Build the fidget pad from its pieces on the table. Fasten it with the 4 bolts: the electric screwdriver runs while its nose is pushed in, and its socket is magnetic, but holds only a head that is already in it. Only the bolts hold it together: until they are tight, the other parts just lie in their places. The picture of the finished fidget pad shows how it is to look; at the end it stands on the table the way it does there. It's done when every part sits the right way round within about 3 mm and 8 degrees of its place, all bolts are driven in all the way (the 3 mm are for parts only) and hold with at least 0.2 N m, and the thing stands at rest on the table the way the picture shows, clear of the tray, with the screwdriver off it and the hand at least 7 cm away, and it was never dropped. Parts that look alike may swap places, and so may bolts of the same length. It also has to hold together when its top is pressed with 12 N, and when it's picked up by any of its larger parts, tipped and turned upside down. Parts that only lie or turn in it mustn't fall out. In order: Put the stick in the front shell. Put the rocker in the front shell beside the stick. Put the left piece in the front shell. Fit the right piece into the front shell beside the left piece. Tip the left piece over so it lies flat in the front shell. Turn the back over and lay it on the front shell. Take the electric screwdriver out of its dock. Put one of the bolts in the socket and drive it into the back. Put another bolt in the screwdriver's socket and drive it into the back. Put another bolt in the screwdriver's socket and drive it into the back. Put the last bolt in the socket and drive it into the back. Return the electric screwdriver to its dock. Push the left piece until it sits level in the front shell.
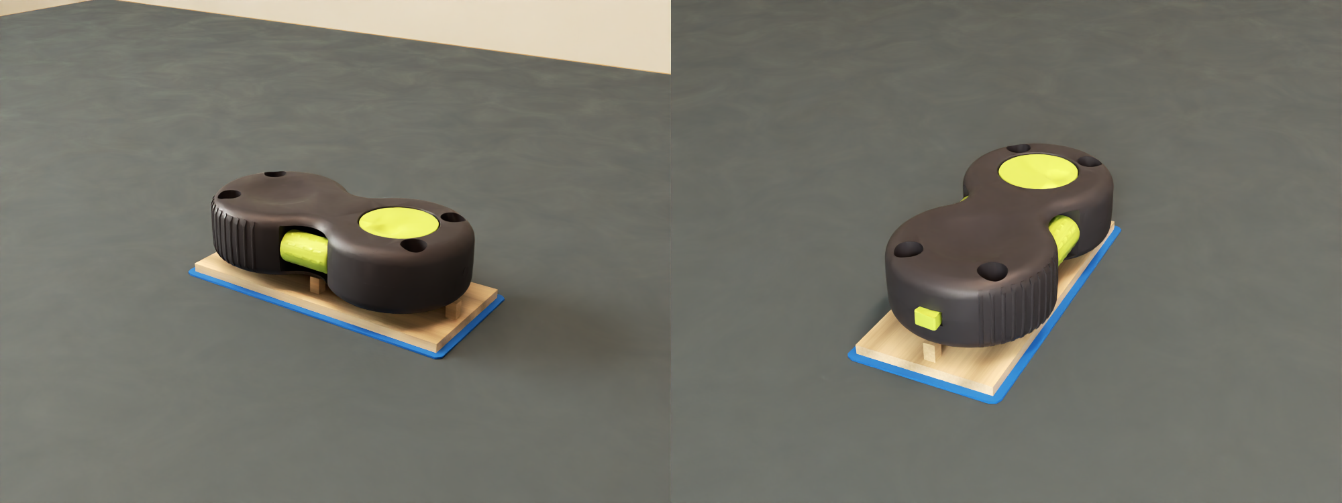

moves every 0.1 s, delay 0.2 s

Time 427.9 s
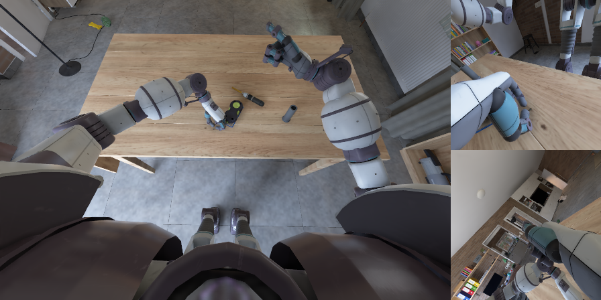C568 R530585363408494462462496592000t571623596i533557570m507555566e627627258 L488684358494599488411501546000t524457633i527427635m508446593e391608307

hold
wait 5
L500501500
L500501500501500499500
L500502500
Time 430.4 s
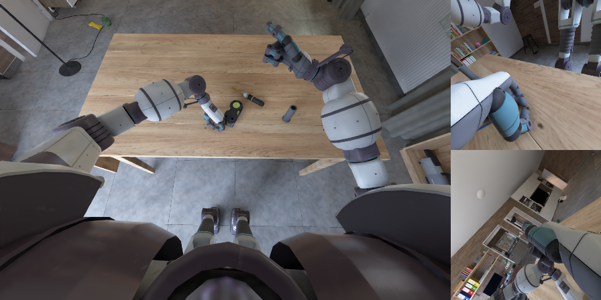C568 R530585364408494462462496592000t571623596i533557570m507555566e627627258 L487686358495599488412501547000t524456633i527428635m508446593e390609306

Li500504500
Lt500497500
Lt500500501i499500500
Lt500499499i500502499m500500499
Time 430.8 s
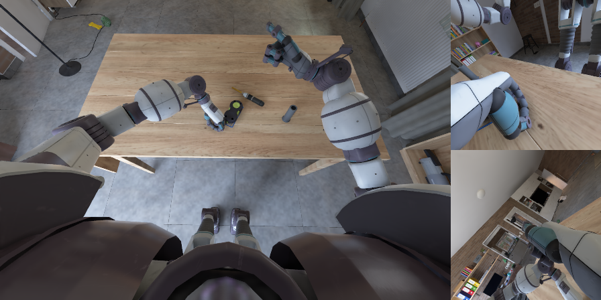C568 R530585364408494462462496592000t571623596i533557570m507555566e627627258 L487686357495599488412501547000t524452633i528433635m508446593e390609306

L499501500t501497498i501504498m500501496
L499499500
L499496500m500500496
L500492501m501500496
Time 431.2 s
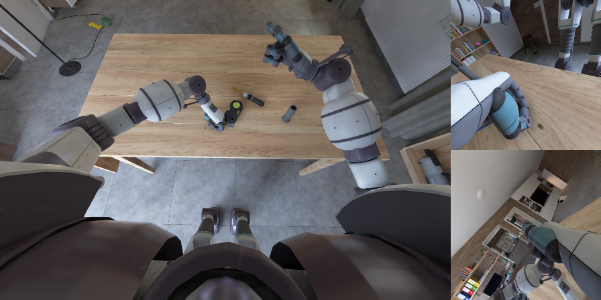C568 R530585363408494462462497592000t571623596i533557570m507555566e627627258 L487686357495599488412501547000t524451632i528434635m508446592e390609306

L501492501m501500496
L501493500m500500496
L501496499m500500496
Lm500500496
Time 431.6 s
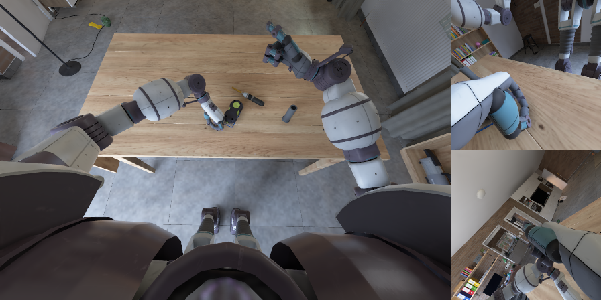C568 R530585364408494462462496592000t571623596i533557570m507555566e627627258 L487684358495599488412501547000t524451632i528435635m509446586e390608306

Lm500500496
Lm500499497
hold
Lm500498498
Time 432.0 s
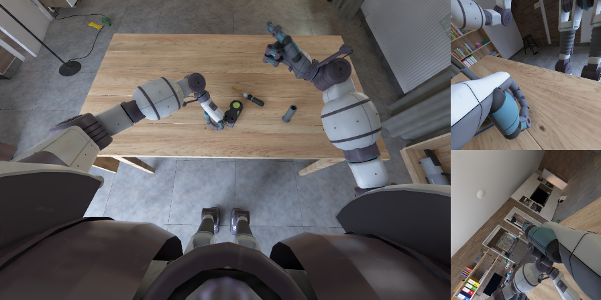C568 R530585363408494462462496592000t571623596i533557570m507555566e627627258 L488683357495599488412501547000t524451632i528435635m509446581e389608306

hold
hold
R497500500 L500498500
R492500501 L500496500
R482500501 L499490501
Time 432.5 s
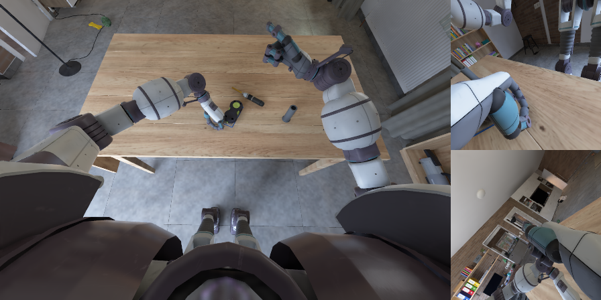C568 R530585364408494462462496592000t571623596i533557570m507555566e627627258 L488683357495599488412501547000t524451632i528435635m509444578e389608306

R472501502 L499484501
R461501502 L496477503
R453502504 L491474504
R449501505 L483473508499500500500
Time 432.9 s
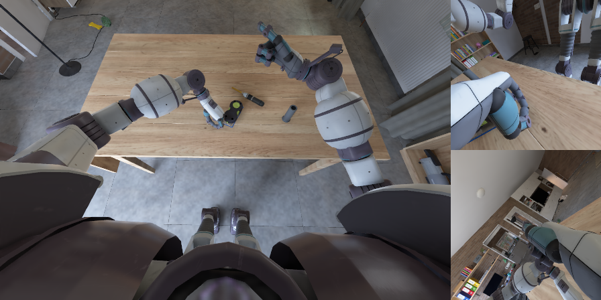C568 R521585364408494462462496592000t571623596i533557570m507555566e624628260 L487678358495599488412501547000t524451632i528435635m509444578e388607306

R448500506 L475476513
R449500505 L467479517
R450501504e480503521 L460482517e481482499
R450501502 L457485517
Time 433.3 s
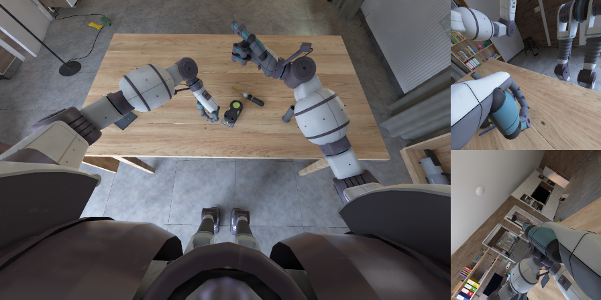C568 R500585366408493461461496592000t571623596i533557570m507555566e615631268 L479667361495599488412502547000t524451632i528435635m509444578e384602307

R449501501 L455487518
R450500500 L455491519
R455500500 L455495520
R466500501500501499500 L457499519
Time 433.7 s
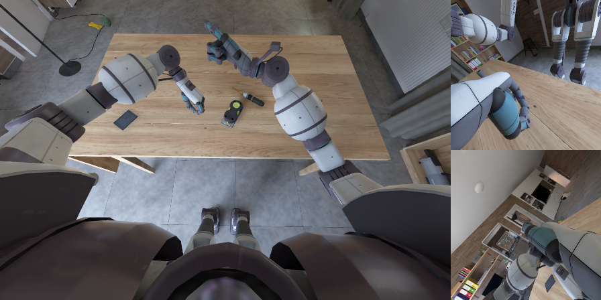C568 R479586366408493461461496592000t571623596i533557570m507555566e605633277 L462661368496599488412502547000t524451632i528435635m509444578e376595305

R477500502 L462502517e493490500
R488500501 L470504512
L480504509
L489503505
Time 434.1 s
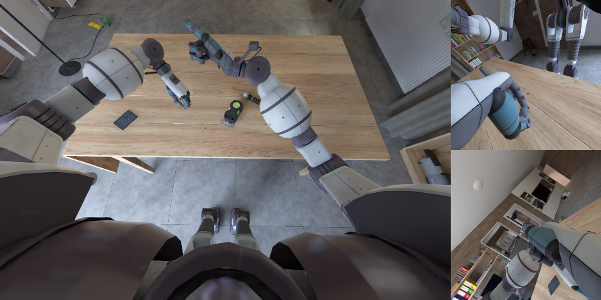C568 R466586366408494461462497592000t571623596i533557570m507555566e597633283 L444661376496599487412502547000t524451632i528435635m509444578e372590304

L496501502
hold
hold
hold
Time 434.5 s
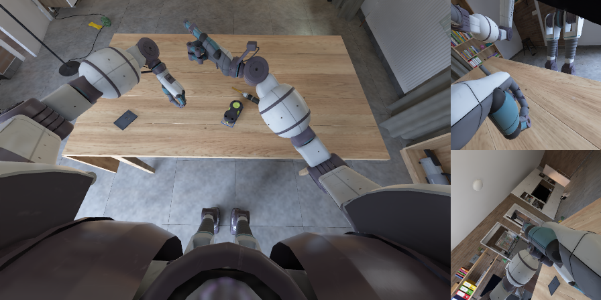C568 R466586366408494462462497592000t571623596i533557570m507555566e597633283 L440662377495599487412502547000t524451632i528435635m509444578e372590304

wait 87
Rt503498502i500497500m500501498
Rt518481514i498484523m500494510
Rt519444538i497495561m500498551
Rt491406552i497541581m499543584
Rt436387540i499583558m499578573
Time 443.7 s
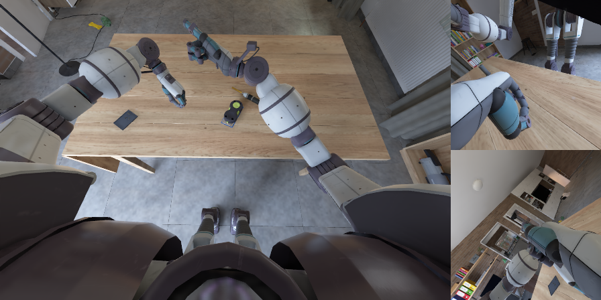C568 R466586366408494462462497592000t576618600i532550574m507553567e597633283 L441662377495599488412502547000t524451632i528435635m509444578e372590304

Rt434418519i500570522m499576535
Rt453457500i500541498
Rt487484496i500515497m500515499
Rt495494498i500508498
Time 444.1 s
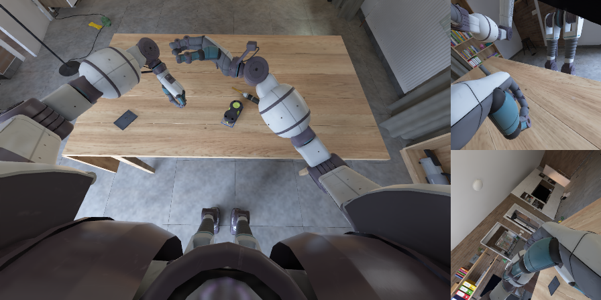C568 R466586366408494462462497592104t530496655i530619656m506622655e597633283 L441662377495599488412502547000t524451632i528435635m509444578e372590304

hold
Rt498503501i500497501m500497500
R502503501500501499500
R505506503499502497500t500501500m500499500
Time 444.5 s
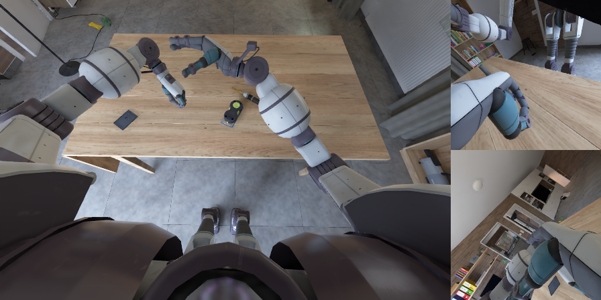C568 R466586366408494462462497592119t522486652i530628654m506630654e597633283 L441662377495599488412502547000t524451632i528435635m509444578e372590304

R511510505499503493500t500502501i500498500m500498500
R517513508499505490500t500505501i500494500m500494500 L500500500
R522519510498506487500t500509501i500492500m500491500
R524522511498507484500t500510500i500494499m500489500
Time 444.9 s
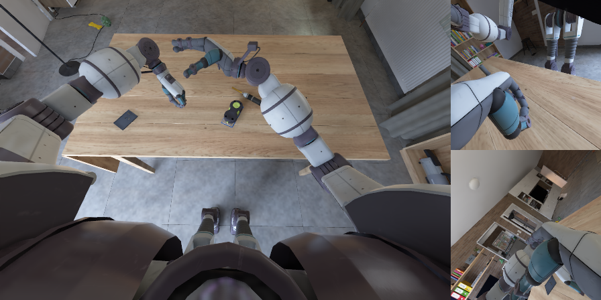C568 R468588368407498464464499593117t521489653i530625655m506628654e600632283 L441662377495599488412502547000t524451632i528435635m509444578e372590304

R526522512498508483500t500510500i500494499m500489500
R526522514498508483500t500509499i500493499m500489500
R526523513498508483500t500510500i500491500m500490500
R526522514498508483500t500510500i500490500m500490500
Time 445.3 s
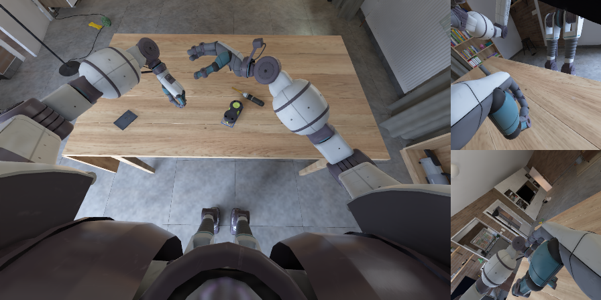C568 R477597373405517473474508596093t522501654i529615655m506615654e612625284 L440662377495599488412502547000t524451632i528435635m509444578e372590304

R527524514498508482500t500511500i500489500m500489500
R528523515498508482500t500510500i500489500m500489500
R528523514498508483500t500509500i500490500m500495500
R526523512498508483500t500507500i500495500m500495500
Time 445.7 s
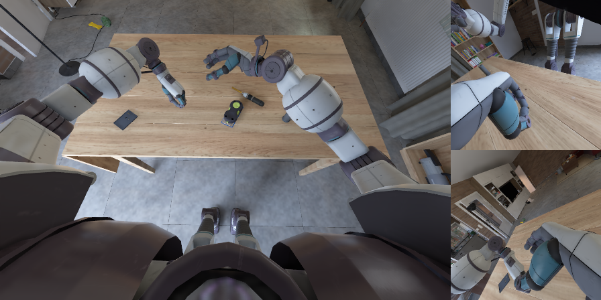C568 R488608379409538483488515598068t522513654i529602655m506602654e619619285 L440662377495599488412502547000t524451632i528435635m509444578e372590304

R524525511497508482500t500502500i500497500
R524525512497508482500t500498500m499500500
R523526512498507483500t500503499i500495499m500499499
R523526511498507483500t500511498i500492498m500496499
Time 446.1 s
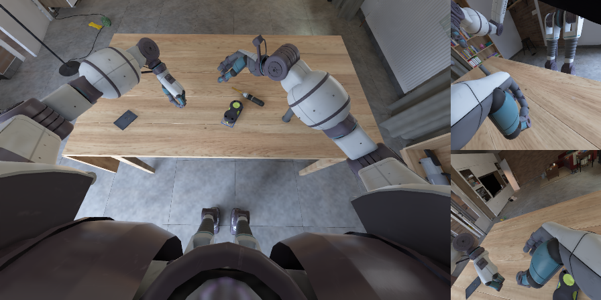C568 R500619385419558491504520598051t522522653i529593655m506594654e623616286 L440662377495599488412502547000t524451632i528435635m509444578e372590304

R523525511498508482500t501516497i500490498m500494499e500492510
R523523513498508482500t500498501i500504501m500500501
R524523515498508482500
R524525515497508483500
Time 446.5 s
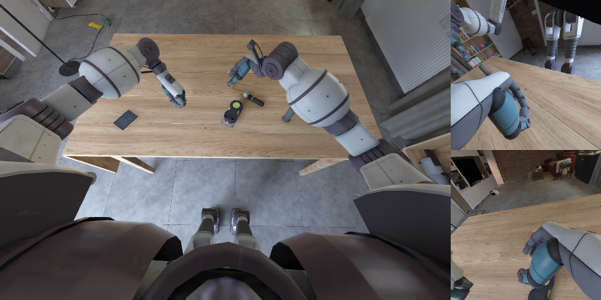C568 R510630390435576497519520596036t522531652i529585653m506590654e623613289 L440662377495599488412502547000t524451632i528435635m509444578e372590304

R524525514497508483500 Lt501497498
R522525514498507482500
R521525513498507482500
R521526513498508482500e489496515
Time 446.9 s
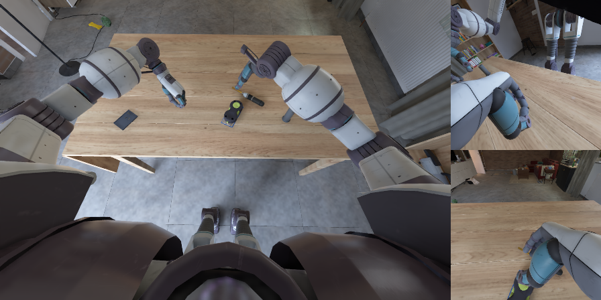C568 R523642397457590501536516592048t522524654i529592655m506592655e620611295 L440662377495599487412502547000t525451632i528435635m509444578e372590304

R522528513498508483500
R523528514498508483500
R522527512498507484500
R521523511498506485500
